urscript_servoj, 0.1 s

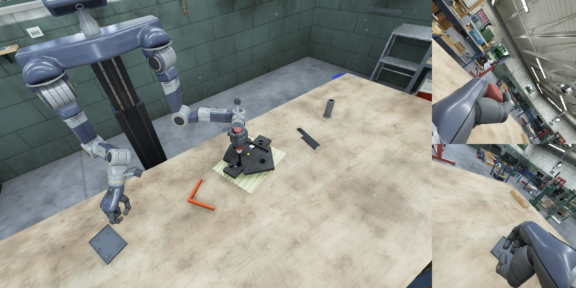R joints -14 -1 -7 105 -41 -82 72, 444 -201 115, 19 -3 -98, 62 -77 14, 1, tips 18 35 106, 18 59 108, 6 44 74, -10 40 66, -21 39 60. L joints 34 9 15 78 98 -86 -4, 465 281 264, 27 -95 14, -96 -28 -9, 0, tips 36 -63 102, 20 -35 72, 5 -34 71, -9 -31 65, -22 -30 63. Torso joints 650. Base. Camera 1007 -14 829, -67 30 -68, 51 85 -12
servoj([-0.2417, -0.0234, -0.1249, 1.8307, -0.7140, -1.4300, 1.2559]) # right
rq_move(252) # right
set_thumb([0.018, 0.035, 0.106]) # right
set_index([0.018, 0.059, 0.108]) # right
set_middle([0.006, 0.044, 0.074]) # right
set_ring([-0.010, 0.040, 0.066]) # right
set_little([-0.021, 0.039, 0.060]) # right
servoj([0.5944, 0.1496, 0.2554, 1.3620, 1.7116, -1.5050, -0.0691]) # left
rq_move(255) # left
set_thumb([0.036, -0.063, 0.102]) # left
set_index([0.020, -0.035, 0.072]) # left
set_middle([0.005, -0.034, 0.071]) # left
set_ring([-0.009, -0.031, 0.065]) # left
set_little([-0.022, -0.030, 0.063]) # left
set_torso([0.650])
set_base([0.000, 0.000, 0.0000])

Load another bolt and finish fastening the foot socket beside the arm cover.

servoj([-0.2028, -0.0001, -0.0902, 1.7763, -0.7632, -1.4853, 1.4093]) # right
rq_move(251) # right
set_index([0.018, 0.058, 0.108]) # right
set_ring([-0.010, 0.041, 0.065]) # right
servoj([0.5922, 0.1503, 0.2556, 1.3419, 1.7226, -1.5063, -0.0756]) # left
rq_move(254) # left
set_thumb([0.034, -0.065, 0.101]) # left
set_index([0.021, -0.044, 0.056]) # left
set_middle([0.005, -0.046, 0.059]) # left
set_ring([-0.010, -0.043, 0.053]) # left
set_little([-0.022, -0.039, 0.048]) # left
set_base([0.000, 0.000, -0.0002])
